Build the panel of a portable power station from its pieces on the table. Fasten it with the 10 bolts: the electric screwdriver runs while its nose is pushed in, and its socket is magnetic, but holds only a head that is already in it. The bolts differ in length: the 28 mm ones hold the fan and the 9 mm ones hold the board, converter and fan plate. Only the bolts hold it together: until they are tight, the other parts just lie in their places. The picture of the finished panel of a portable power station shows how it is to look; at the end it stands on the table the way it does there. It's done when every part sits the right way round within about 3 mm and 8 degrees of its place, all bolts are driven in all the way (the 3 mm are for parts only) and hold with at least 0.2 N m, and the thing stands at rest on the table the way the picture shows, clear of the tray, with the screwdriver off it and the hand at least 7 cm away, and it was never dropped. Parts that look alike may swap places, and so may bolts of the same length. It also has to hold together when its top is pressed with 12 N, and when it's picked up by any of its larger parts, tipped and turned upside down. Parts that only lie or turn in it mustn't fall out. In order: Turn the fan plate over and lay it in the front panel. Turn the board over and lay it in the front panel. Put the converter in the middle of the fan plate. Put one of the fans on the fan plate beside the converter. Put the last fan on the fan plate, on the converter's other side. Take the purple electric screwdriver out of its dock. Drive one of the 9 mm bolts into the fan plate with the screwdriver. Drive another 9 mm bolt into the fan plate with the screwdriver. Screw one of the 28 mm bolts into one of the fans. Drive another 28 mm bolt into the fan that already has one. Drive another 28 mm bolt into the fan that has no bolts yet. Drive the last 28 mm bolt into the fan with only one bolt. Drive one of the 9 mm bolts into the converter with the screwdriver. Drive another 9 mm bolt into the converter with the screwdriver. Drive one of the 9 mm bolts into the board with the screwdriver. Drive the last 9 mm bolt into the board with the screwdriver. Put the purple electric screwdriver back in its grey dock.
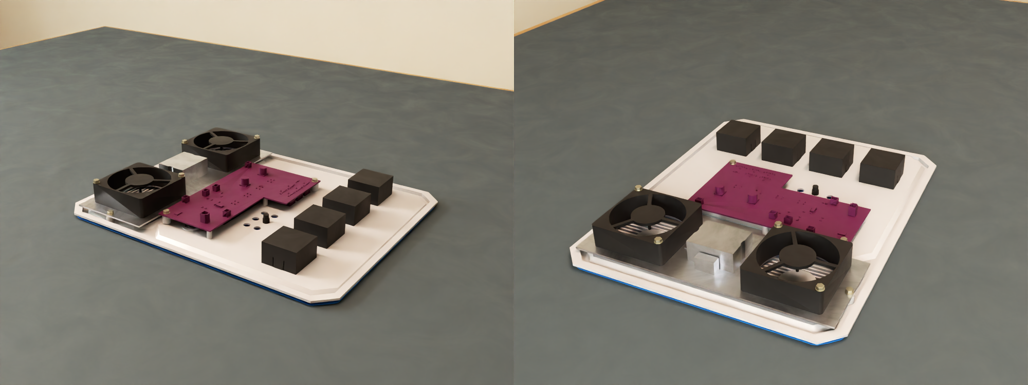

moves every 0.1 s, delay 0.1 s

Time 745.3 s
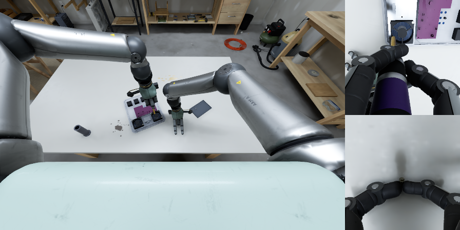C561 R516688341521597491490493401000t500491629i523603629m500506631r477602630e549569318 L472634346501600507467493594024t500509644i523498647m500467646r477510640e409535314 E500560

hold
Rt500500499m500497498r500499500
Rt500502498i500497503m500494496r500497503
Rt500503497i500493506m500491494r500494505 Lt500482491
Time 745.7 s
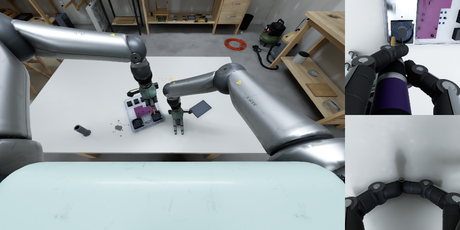C561 R516688341521597491490493401000t500491629i523602630m500506631r477601630e549569318 L472634346501600507467493594024t500509644i523498647m500467646r477510640e409535314 E500560

Ri500492506m500492495r500494505
Ri500493506m500491495r500492506
Rt500504498i500494505r500494505
R501499499i500493504r500494504
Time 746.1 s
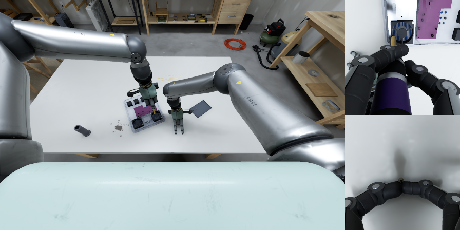C561 R516688341521597490490492401000t500491629i523594637m500505631r477595636e549569318 L472634346501600507467493594024t500509644i523498647m500467646r477510640e409535315 E500560

R501497500i500495503
R500493500t500505497r500494504
R500490499r500493504
R501486498r500493504
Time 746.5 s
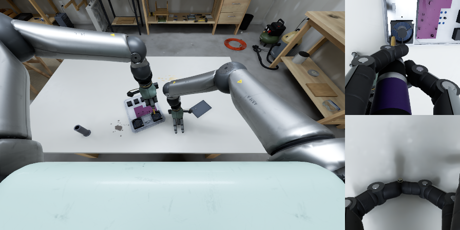C561 R516685341521597491490493401000t500491629i523584643m500505631r477589640e550568319 L472634346501600507467493594024t500509644i523498647m500467646r477510640e409535314 E500560

R501484499r500494504
R501484499r500494503 Lr500502499
R501487498r500496502
Ri500505497r500498501
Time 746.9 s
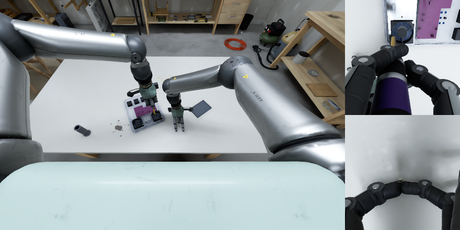C561 R516679341521597491490493401000t500491629i523584643m500505631r477581644e552563320 L472634346501600507467493594024t500509644i523498647m500467646r477510640e409535314 E500560

Rr500498501 Lr500501499
R501499499
hold
hold
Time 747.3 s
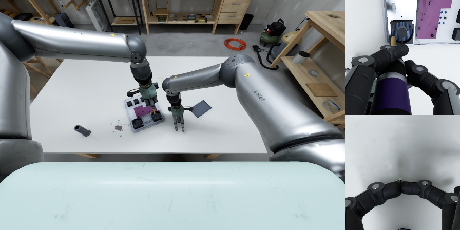C561 R516679341521597491490493401000t500491629i523589640m500505631r477579645e553563320 L472634346501600507467493594024t500509644i523498647m500467646r477510640e409535314 E500560

Rr500499500
hold
Rr500499500
Rr500499500 Lt500482490
hold
hold
hold
hold
Rm500493496
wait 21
Lr500500501
hold
Lr500501500
hold
Lr500502498
hold
R501495498 Lr500501499
R502490498501501501500
R504485498502508501500
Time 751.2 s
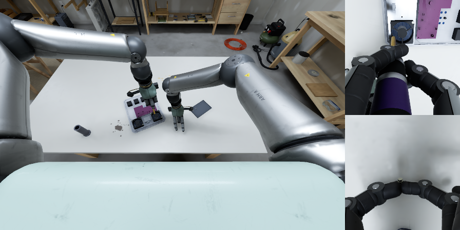C561 R516678341521597491490493401000t500491629i523589640m500505631r477578645e554562320 L472634346501600507467493594024t500509644i523498647m500467646r477510640e409535314 E500560

R506483498503516502500
R509486497504525503500
R512492495505531504500
R513496495505534504500
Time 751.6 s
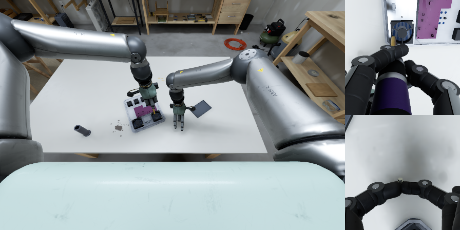C561 R519672340515599491462498408000t500491629i523589640m500505631r477578645e566560320 L472634346501600507467493594024t500509644i523498647m500467646r477510640e409535314 E500560

R513496496504535504500e533504496
R514496495503535504500 Le501498501
R513495495502535504500
R513496496502536505500
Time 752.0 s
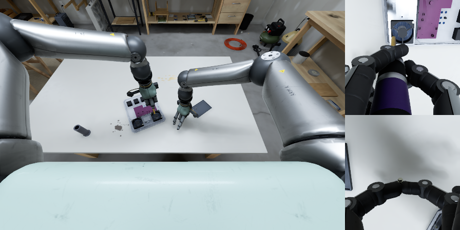C561 R524671338505600492421499439000t500491629i523589640m500505631r477578645e580562318 L472634346501600507467493594024t500509644i523498647m500467646r477510640e409535314 E500560

R514497495501535505500t500506496
R513496496499535505500
R512496497498535505500
R512496496498535505500
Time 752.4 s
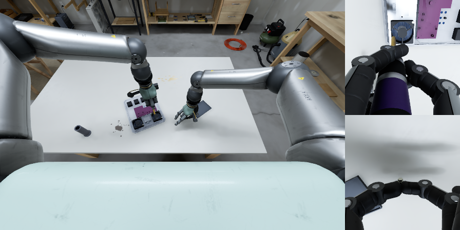C561 R529670337494600493401493489000t500491629i523589640m500505631r477578645e595567312 L472635346501600507467493594024t500509644i523498647m500467646r477510640e409535315 E500560

R512495496497535505500
R512496496496535505500
R512496497495534505500e522505486
R512495497494534505500
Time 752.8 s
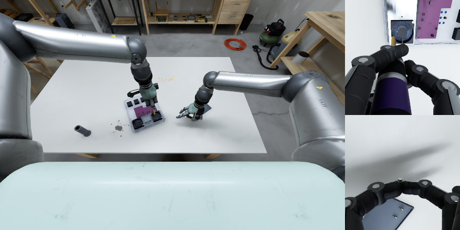C561 R534668336483598495410487542000t500491629i523589640m500505631r477578645e607570305 L472635346501600507467493594024t500509644i523498647m500467646r477510640e409535315 E500560

R512495496493535505500
R512496496492534506500m500493497
R511497496492534507500
R509497497492533509500 L504498499500502500500
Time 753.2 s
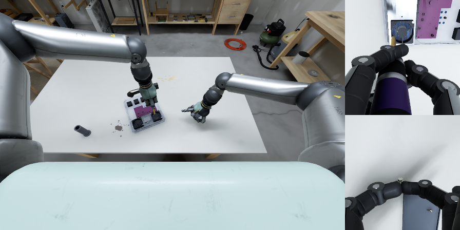C561 R539666335472596496444488582000t500491629i523589640m500505631r477578645e617572296 L472634346501600507467493594024t500509644i523498647m500467646r477510640e409535315 E500560

R506498497493531513500e524506474 L510498499500504500500
R501499499495528517500 L520497498500508500500
R497501500496526521500 L529496497500511500500
R492503502498523525500 L538495498500515500500
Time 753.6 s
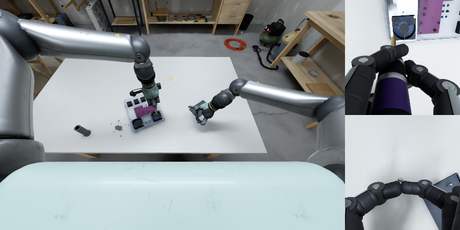C561 R540666334452588504489490599000t500491629i523589640m500504631r477578645e627576283 L479634345502600507476493597024t500509644i523498647m500467646r477510640e415534317 E500560

R489505503500520529500 L545495498500518500500e539496510
R485506504503516531500 L548495498500519500500
R482506505504513532500 L548495499500519499500
R480507506504511533500 L547495498500519499500
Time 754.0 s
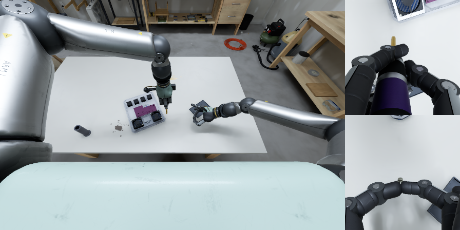C561 R534667337423561521521493597000t500491629i523589640m500504631r477578645e630585270 L498632345503600506503494600024t500509644i523498647m500467646r477510640e432533321 E500560

R478508506505509533500e480542489 L545495498500519499500
R478508506505506530500 L541496499501517499500r500500501
R477507506505504526500 L534498499501514500500
R480506504505502518500 L520503499500508500500
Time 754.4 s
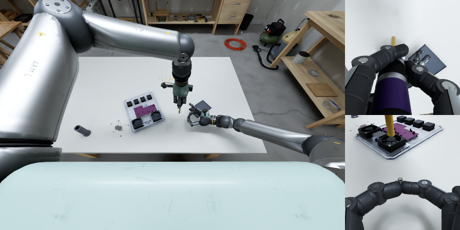C561 R525670341408519533534500594000t500491629i523589640m500504631r477578645e620604266 L518631345505600505529493595024t500509644i523498647m500467646r477510640e449533321 E500560

R485504502504501511500 L506506499500503499500r500501499
R491501501503501505500 L498504499
hold
hold
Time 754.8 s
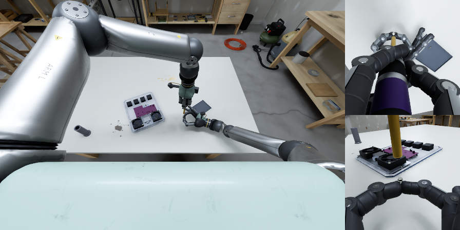C561 R520671342406504535535500594000t500491629i523589640m500504631r477578645e614610266 L521634345506600505534493594024t500509644i523498647m500467646r477510640e451535321 E500560

L500498498
hold
hold
hold
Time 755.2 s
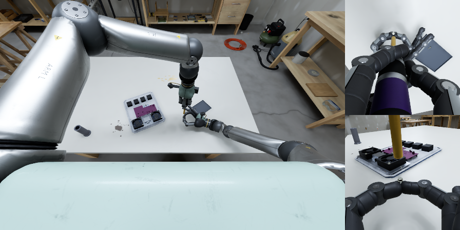C561 R520671342407504535535500594000t500491629i523589640m500504631r477578645e614610266 L521634345506600505534493594024t500509644i523498647m500467646r477510640e451535321 E500560

hold
hold
Rm500494497
hold
hold
hold
hold
hold
Lr500501499
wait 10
L499501499500501501500
L499505499500503501500
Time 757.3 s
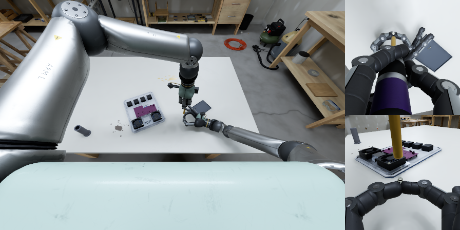C561 R520671342407504535535500594000t500491629i523589640m500504631r477578645e614610266 L521634345506600505534493594024t500509644i523498647m500467646r477510640e451535321 E500560

L500509498500504500500
L501513498500505500500
L500512499500505500500
L499507499
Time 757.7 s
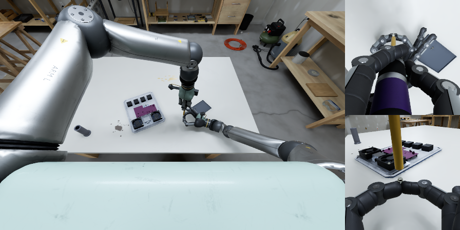C561 R520671342407504535535500594000t500491629i523589640m500504631r477578645e614610266 L522639344505600504540494591024t500509644i523498647m500467646r477510640e453538321 E500560

L499502499
L498500499
L498499498
hold
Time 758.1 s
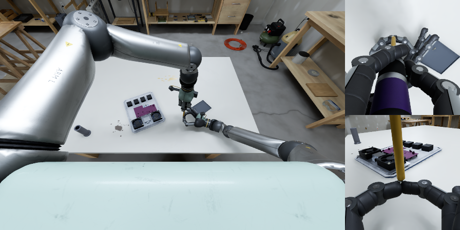C561 R520671342407504535535500594000t500491629i523589640m500504631r477578645e614610266 L522641345506600505541493591024t500509644i523498647m500467646r477510640e452538321 E500560

L500499498
L501499499
L499499500500497500500
L497499500500493500500e501499500
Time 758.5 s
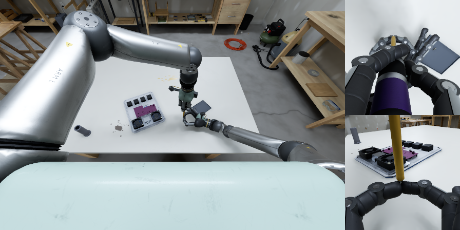C561 R520671342407504535535500594000t500491629i523589640m500504631r477578645e614610266 L522641345505600505541494591024t500509644i523498647m500467646r477510640e453539321 E500560

L497499499500492500500
R499499499 L499499498501493500500
L500499498501501500500
L500498499500510500500
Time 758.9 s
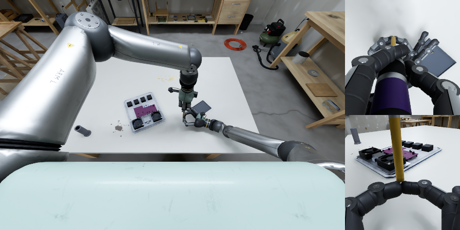C561 R520672342407504535535500594000t500491629i523589640m500504631r477578645e614610266 L522642345505600505532493595024t500509644i523498647m500467646r477510640e453539321 E500560

L500498499500515499500
L500498498500515499500
L499498498500507500500
L499498499500496500500
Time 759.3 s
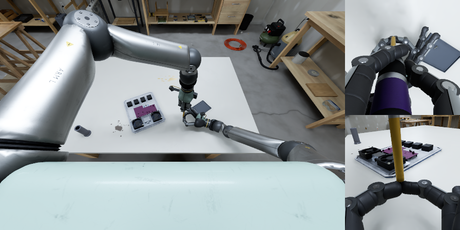C561 R520672342407504535535500594000t500491629i523589640m500504631r477578645e614610266 L522642344506600504550493587024t500509644i523498647m500467646r477510640e453538321 E500560

L499498500500494500500
hold
L499498498
L499496498
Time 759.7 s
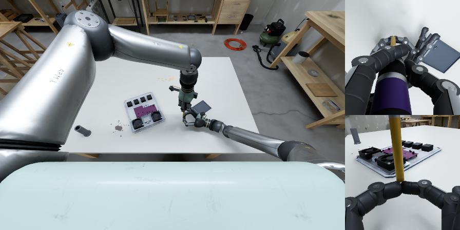C561 R520672342407504535535500594000t500491629i523589640m500504631r477578645e614610266 L522642345506600504545494589024t500509644i523498647m500467646r477510640e453538321 E500560

hold
hold
hold
Lr500500501
hold
hold
Lr500501499
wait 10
Rt500505497m500496498
Rt500502499m500498499
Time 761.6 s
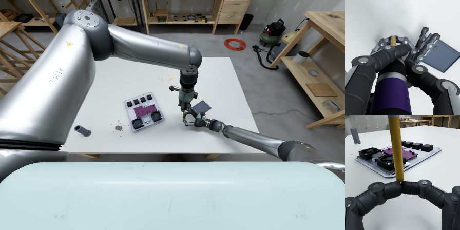C561 R520672342407504535535500594000t500491629i523589640m500504631r477578645e614610266 L522641344506600505545493589024t500509644i523498647m500467646r477510640e453538321 E500560

Rt500499500m500501500
hold
Rt500499500m500501500
Rt500498500m500502500
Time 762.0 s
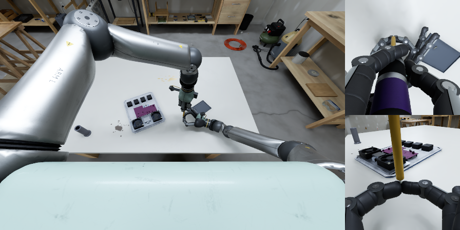C561 R520672342407504535535500594000t500490629i523589640m500505631r477578645e614610266 L522641344506600504545494589024t500509644i523498647m500467646r477510640e453538321 E500560

Rt500497500m500503500
Rt500494500i500504497m500508500r500507497
Rt500495500i500509494r500516491
Rt500498500m500505500r500516491
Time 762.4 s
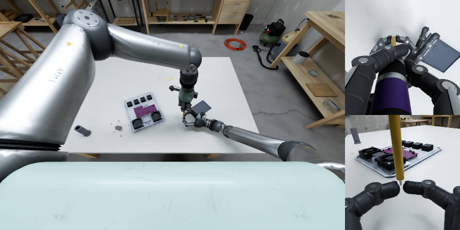C561 R520672342407504535535500594008t500486629i523591639m500511631r477584642e614610266 L522641344506600504545494589024t500509644i523498647m500467646r477510640e453538321 E500560

Ri500505496r500515490 Lr500501499
Ri500508494r500510492
Rr500507494
Rr500505496
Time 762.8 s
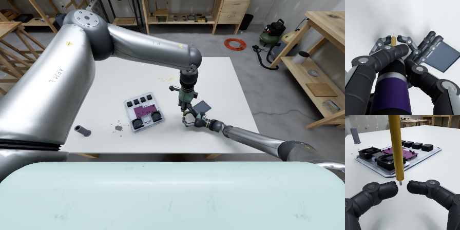C561 R520672342407504535535500594010t500485629i523600632m500513631r477599631e614610266 L522641344506600504545494589024t500509644i523498647m500467646r477510640e453538321 E500560

Ri500503498 L498498499
L495495500
Rm500499500 L491492501500499500500
R503498498499500497500 L482492502500497500500
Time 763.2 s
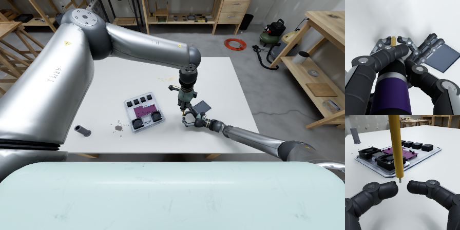C561 R520672342407504535535500594010t500485629i523601630m500513631r477603629e614610266 L520640345506600504544494589024t500509644i523498647m500467646r477510640e451537321 E500560

R507496497497500493500i500502498 L472495502500495500500
R514493494496500486500i500502498 L461499503500493500500
R519492491495498480500 L455503503500491500500
R522491491495496473500 L451505502500489500500e461501497
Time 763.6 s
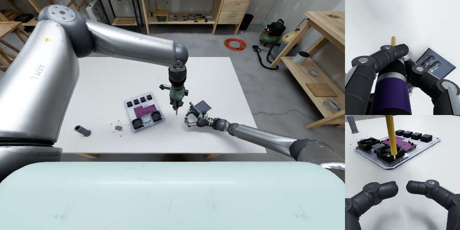C561 R526670340409524534535499594009t500485629i523601631m500512631r477603629e624599266 L505640347505600505535493594024t500509644i523498647m500467646r477510640e437537322 E500560

R520491491496493469500e524455514 L451505501499489500500
R519491491497489467500 L451505502500489500500
R518491493497487467500 L450507502500488500500
R516493495498485468500 L450508500500489500500
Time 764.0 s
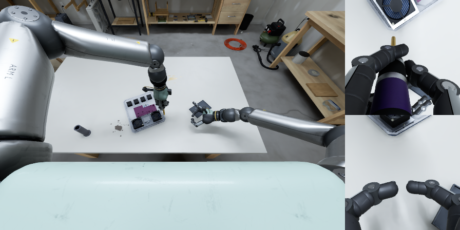C561 R535667336427565520519491598009t500485629i523601631m500512631r477603629e631581272 L483642348504600506518493598024t500509644i523498647m500467646r477510640e419537319 E500560

R515494499500482470500 L452506501500489500500
R514495504502477473500 L457505500500490500500
R512497507504473476500e476484540 L465505500500492500500e477501490
R508500510508470481500 L478506499500495501500
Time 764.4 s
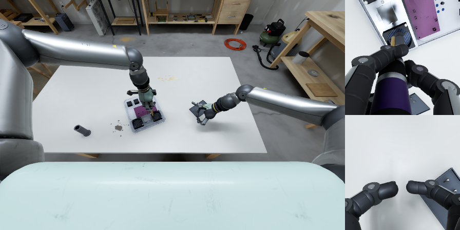C561 R543666337455589504482487598009t500485629i523601631m500512631r477603629e626574286 L465646349504600507503493600024t500509644i523498647m500467646r477510640e405538314 E500560

R505502512510469486500 L491507499
R503504514511468490500 L499505499
R502505517513467493500
R501505518514467495500e485493516 L500498499
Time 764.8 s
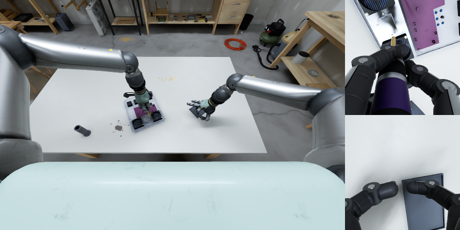C561 R546668343469595502437478574009t500485629i523601631m500512631r477603629e618571295 L463648349503600507502493600024t500509644i523498647m500467646r477510640e404540313 E500560

R500504518514466495500
R500504518513466494500
R501505518512466494500
R502505519512466494500
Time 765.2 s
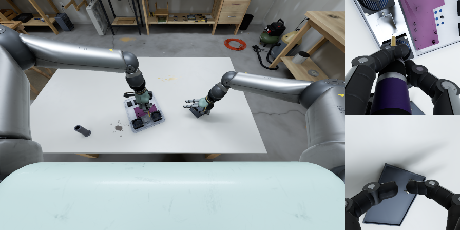C561 R546671352475597506407474527009t500485629i523601631m500512631r477603629e613568301 L463649349503600507502493600024t500509644i523498647m500467646r477510640e404540313 E500560

R501506518512466494500e484493513 Lr500500501
R500505518512465493500 L500498499500500499500
R501504517511466493500
R501504514509470493500 Lr500501499
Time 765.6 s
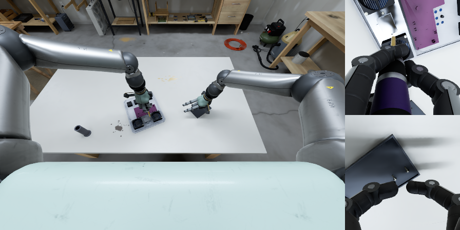C561 R547674360480597510405483474009t500485629i523601631m500512631r477603629e606566306 L463649349504600507502493600024t500509644i523498647m500467646r477510641e404540313 E500560

R501504512508475494500
R500502509506482496500
R500501504503490498500
R500500501501495499500 L500498498
